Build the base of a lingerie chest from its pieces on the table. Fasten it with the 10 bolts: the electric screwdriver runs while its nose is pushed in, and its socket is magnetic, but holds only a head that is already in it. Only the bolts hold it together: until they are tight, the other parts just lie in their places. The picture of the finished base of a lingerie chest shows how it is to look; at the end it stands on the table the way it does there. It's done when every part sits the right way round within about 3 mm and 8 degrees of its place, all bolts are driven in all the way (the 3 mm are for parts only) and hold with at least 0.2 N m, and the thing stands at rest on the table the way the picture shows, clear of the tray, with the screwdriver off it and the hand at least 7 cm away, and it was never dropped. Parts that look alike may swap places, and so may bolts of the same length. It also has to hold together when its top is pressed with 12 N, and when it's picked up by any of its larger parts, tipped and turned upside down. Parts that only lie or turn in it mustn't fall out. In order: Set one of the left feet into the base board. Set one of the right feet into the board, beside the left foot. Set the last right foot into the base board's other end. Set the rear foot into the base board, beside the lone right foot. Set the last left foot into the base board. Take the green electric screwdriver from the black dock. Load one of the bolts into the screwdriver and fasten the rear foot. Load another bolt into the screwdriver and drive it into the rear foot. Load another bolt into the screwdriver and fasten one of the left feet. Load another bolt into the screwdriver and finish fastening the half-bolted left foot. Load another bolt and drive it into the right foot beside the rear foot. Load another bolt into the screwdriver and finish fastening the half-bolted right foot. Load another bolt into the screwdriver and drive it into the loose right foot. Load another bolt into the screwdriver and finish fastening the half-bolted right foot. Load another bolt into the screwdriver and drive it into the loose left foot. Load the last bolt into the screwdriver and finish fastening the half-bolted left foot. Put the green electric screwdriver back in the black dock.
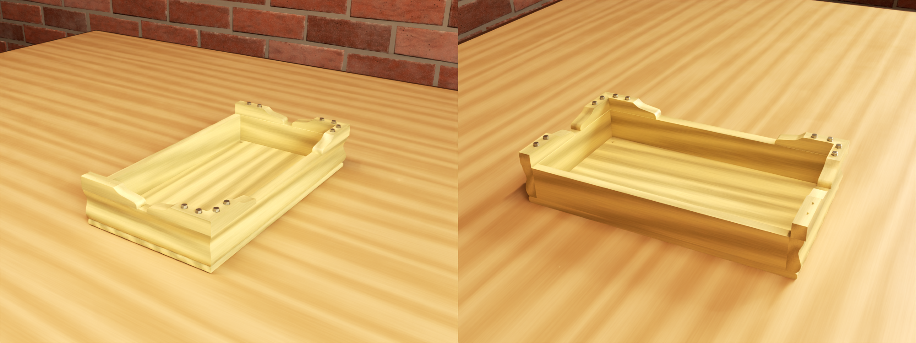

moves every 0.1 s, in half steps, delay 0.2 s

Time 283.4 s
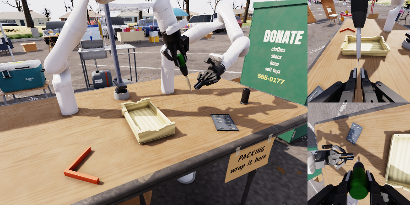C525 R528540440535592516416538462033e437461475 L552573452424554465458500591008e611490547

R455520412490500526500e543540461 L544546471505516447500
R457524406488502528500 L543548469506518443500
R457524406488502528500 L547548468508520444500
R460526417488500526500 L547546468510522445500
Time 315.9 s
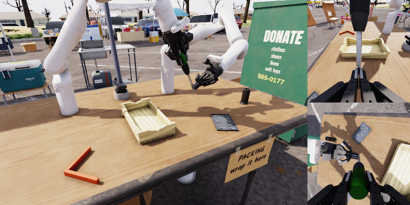C525 R531539444538591517427541446033e436460475 L548574452421549464458500591002e613494548

hold
hold
hold
hold
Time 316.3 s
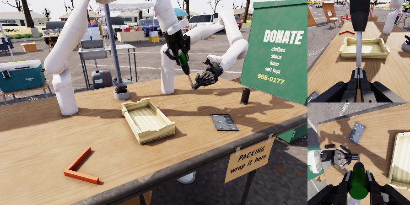C525 R531539444538591517417542463033e437461477 L548574452421549464458500591002e613494548

hold
hold
hold
hold
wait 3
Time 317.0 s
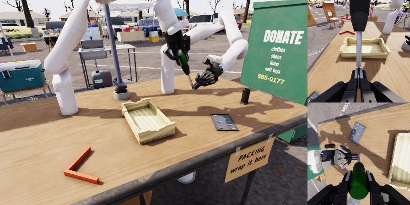C525 R531539444538591517417542462033e437461476 L548574452421549464458500591002e613494548

hold
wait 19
L500500500500498500503
hold
L500500500500500500500
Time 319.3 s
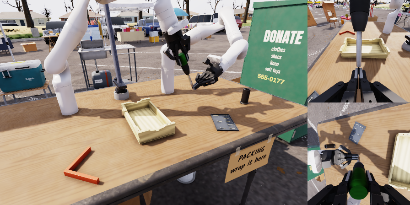C525 R531539444538591517417542462033e437461476 L548574452421549464458500591002e613494548

R496498499 L502498501
R492498493 L508498502
R484498485499502502500 L516498501499500496500
R476502476498502506500 L527502493501502488500
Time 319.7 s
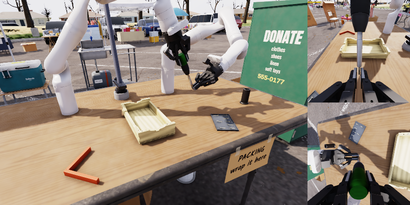C525 R531539444538591518417542462033e437461476 L548573452421549463458500591008e613494548

R471508458495500511500 L539510480503506476500
R468512438493500517500 L547522468504510466500
R467520421491500522500 L553536455505512456500
R466522411490500526500 L558546446505514447500
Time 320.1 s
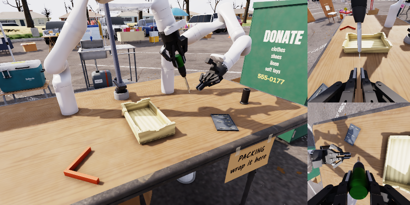C525 R526540437533593515415536461033e437461475 L555575450426559466461504592008e611489545

R466526409489500530500 L561548443508518444500
R466526409487500530500 L563548441510520445500
R471528421488500526500 L561546441512520445500
R477528437492500521500e535550460 L563546441513520443500
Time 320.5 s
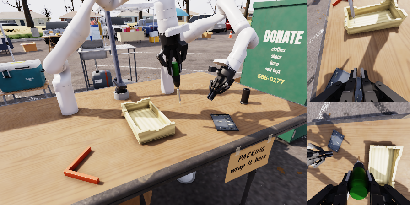C525 R519545418514599507410515460033e446469464 L567584439449583477474511596008e603478527

R485528458494498513500 L561544443514522446500
R491526474496498507500 L556546446515520450500
R495520488 L547544455512516460500
R497516497 L532542468511514470500
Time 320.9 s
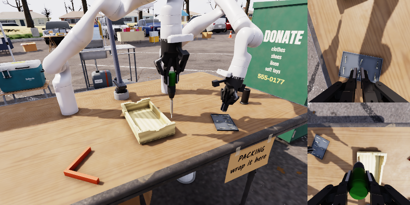C525 R514551406500600502409501458033e453479455 L581594427481598491493507600008e592473502

R499510502 L522536482508508479500
R502504501 L507532492503504488500
L504524499
L500518500
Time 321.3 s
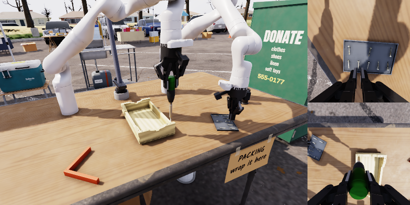C525 R514555405500600501409500458033e454480456 L587601421498600499502501600008e584476485

hold
hold
hold
hold
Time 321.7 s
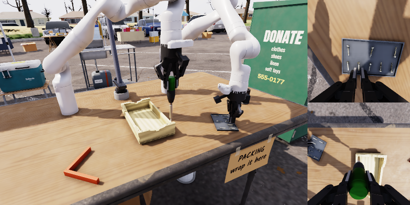C525 R514555405500600501409500458033e454480456 L587605420500600499503501600008e584478483

hold
hold
hold
hold
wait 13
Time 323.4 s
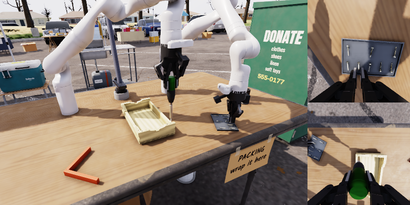C525 R514555405500600501409500458033e454480456 L587605420500600499503501600008e584478483

hold
hold
hold
hold
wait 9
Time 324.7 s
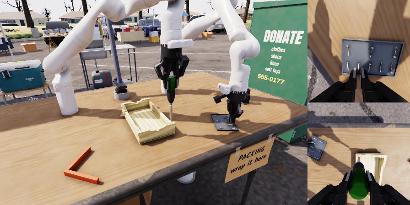C525 R514555405500600501409500458033e454480456 L587605420500600499503501600008e584478483

hold
hold
hold
hold
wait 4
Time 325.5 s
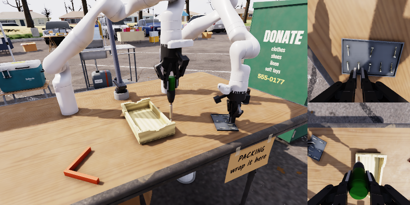C525 R514555405500600501409500458033e454480456 L587605420500600499503501600008e584478483

hold
hold
hold
hold
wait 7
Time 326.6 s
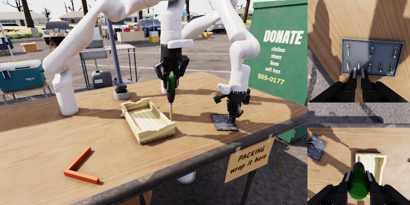C525 R514555405500600501409500458033e454480456 L587605420500600499503501600008e584478483

hold
hold
hold
hold
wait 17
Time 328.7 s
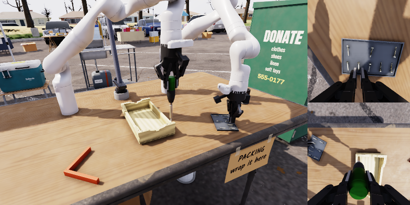C525 R514555405500600501409500458033e454480456 L587605420500600499503501600008e584478483

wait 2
L500502500
R498502499 L500504500
R498504499 L499508502502500501500
R498502499 L499512502
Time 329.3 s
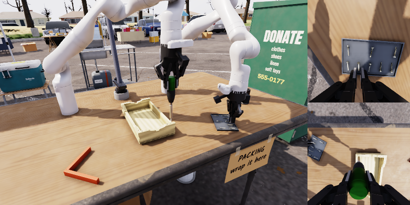C525 R514555405500600501409500458033e454480456 L587605420500600499503501600008e584478483

R500500500 L500514500502498501500
L501514498
R498502499 L501510498
L500506500
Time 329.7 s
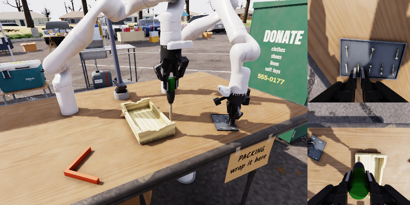C525 R514556405500600501409500458033e454480456 L587608421500600500502500600008e584479482

R500502500 L500504500
hold
R500500500499500502500 L500502500500500500495
hold
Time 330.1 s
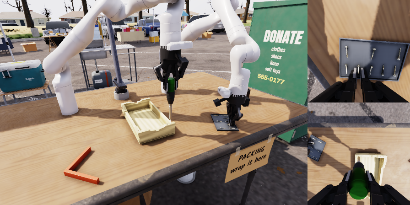C525 R514556405500600501409500458033e454480456 L587609420500600500502500600008e584480481

R500500500
L499504502500500500494
hold
hold
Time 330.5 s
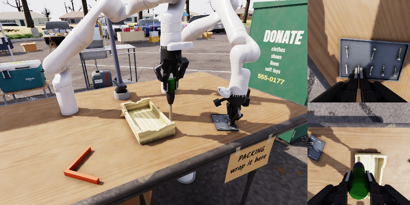C525 R514557405499600501409500458033e454481456 L587609420500600500502500600002e584480481

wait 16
L499502502
R500500500 L500498500
R500504500 L500490500
R500512500 L498476499
R500518500 L498466501499498502500
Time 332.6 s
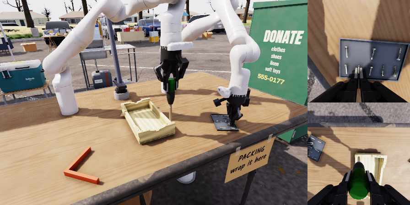C525 R514557405499600501409500458033e454481456 L587609421500600500502500600002e584480481

R500518500 L489462509498496508500
R498514501 L483462516494494515500
R497512503 L472462523491492522500
R497518503 L464468529490488528500
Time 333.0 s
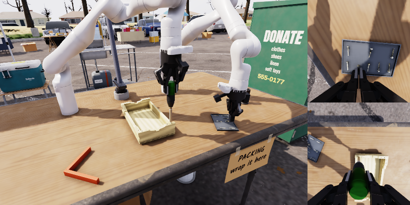C525 R514560405500600501409500459033e455481457 L586603421498600500500500600002e584477484

R498518501 L459472534489486530500
R496518501 L459470534488486532500
L459468534490488535500
L456470535489488536500
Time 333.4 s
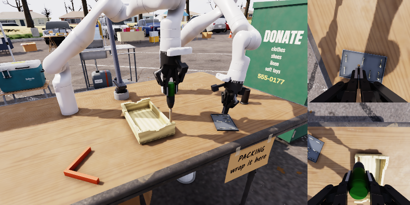C525 R514561405500600500409500458033e455481458 L580597426483598493493506600002e590473498

R498516501 L454472536491486537500
L456472537491486537500
L458470536493488538500
L458472536493490538500
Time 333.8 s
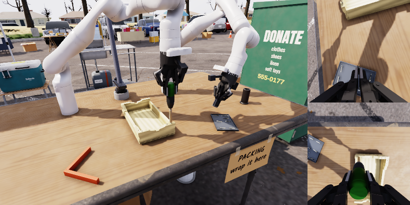C525 R513561405501600500409501458033e454480458 L570589434460590481480511597002e598474514

L456470535494490536500
L456470537496490536500
R496516501 L458468536495490538500
L458470536495490538500
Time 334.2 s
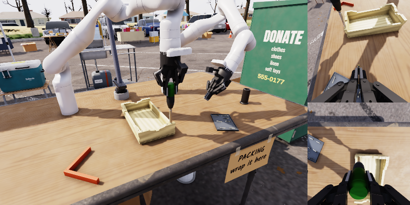C525 R513561405501600500409501458033e454481458 L560583442441576473469510595002e605481529

R498516501 L461474532496492534500
L467478528498494529500
L477484520498496522500
L483490514500498515500
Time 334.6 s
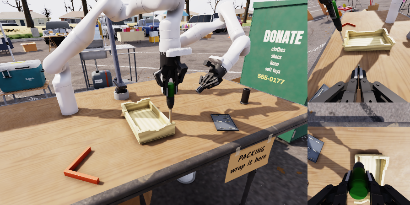C525 R513561405501600500409501458033e454480458 L552576449426558466461504592002e611490543

L492494506
R496516501 L495498503501500502500
hold
hold
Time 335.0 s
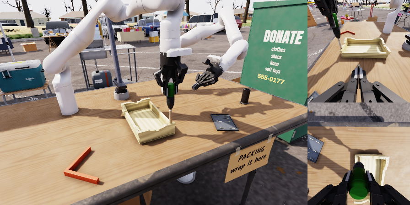C525 R513562405501600500409501458033e455481458 L548574452421549464458500591002e613494548

hold
R498516501
hold
hold
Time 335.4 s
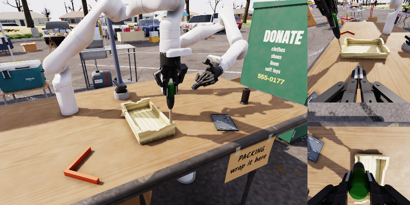C525 R513562405501600500409501458033e454480458 L548574452421549464458500591002e613495548

R496516501
hold
R496516501
hold
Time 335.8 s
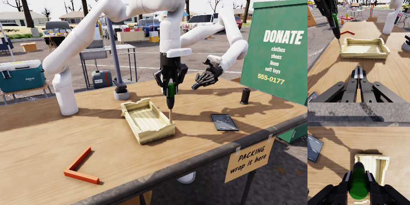C525 R513562405501600500409501458033e455481458 L548574452421549464458500591002e613495548

hold
hold
R498516501
hold
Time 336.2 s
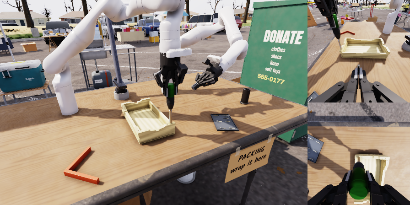C525 R513562405501600500409501458033e454481458 L548574452421549464458500591002e613495548

hold
R496516501
hold
R495516503
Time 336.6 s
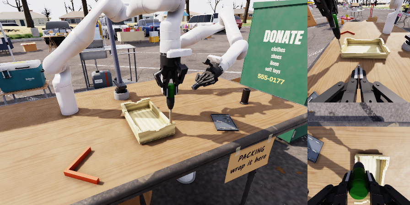C525 R514562405500600500409500458033e455481458 L548574452421549464458500591002e613495548

hold
R498516501
R498516501
hold
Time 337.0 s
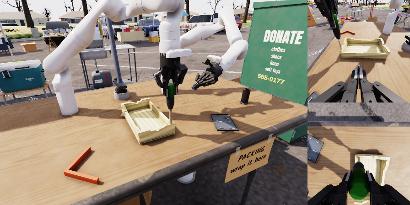C525 R513562405501600500409501458033e454480459 L548574452421549464458500591002e613495548

hold
R498516501
hold
hold
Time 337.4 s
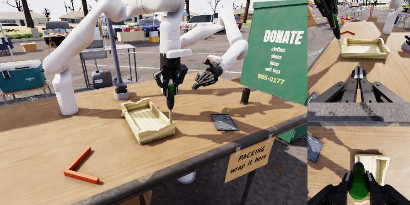C525 R513562405501600500409501458033e455481458 L548574452421549464458500591002e613495548

R495516503
hold
hold
R498516501
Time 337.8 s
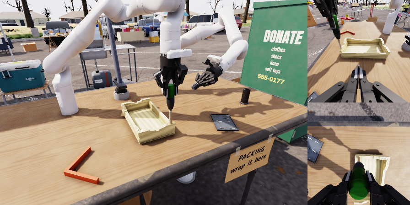C525 R513563405501600500409501458033e455481458 L548574452421549464458500591002e613495548

hold
hold
hold
hold
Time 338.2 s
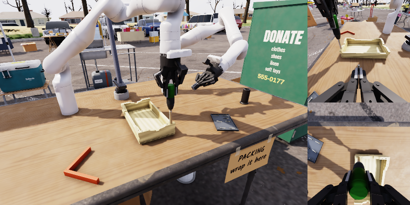C525 R513563405500600500409500458033e455481458 L548574452421549464458500591002e613495548

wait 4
R498514501
R498512501
R496508501502502501500
R496504499502502499500
R493500496506500495500
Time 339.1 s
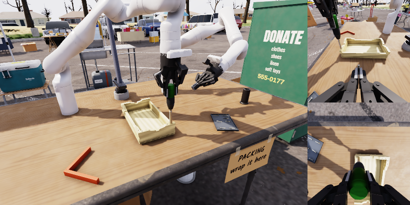C525 R514563405500600500409500458033e455481458 L548574452421549464458500591002e613495548

R488502492507500492500
R478502489509500484500
R474504488511500478500e466458501
R470506487511500476500
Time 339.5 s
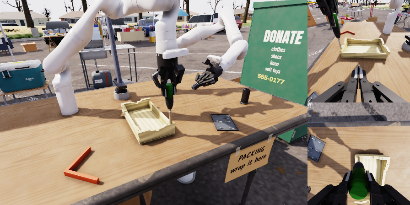C525 R512562404505600503409505459033e452478458 L548574452421549464458500591002e613495548

R470508487511500476500
R469510487511500476500
R469510487511500476500
R470512487511500478500
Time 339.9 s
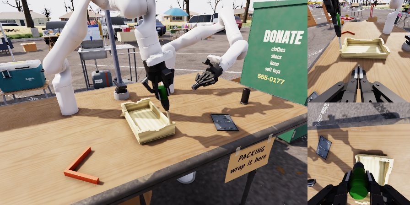C525 R505563401524596511412527460033e444468456 L548574452421549463458500591002e613495548

R474510490510500480500
R476506491509500484500
R479498494506500487500
R484484497504498493500
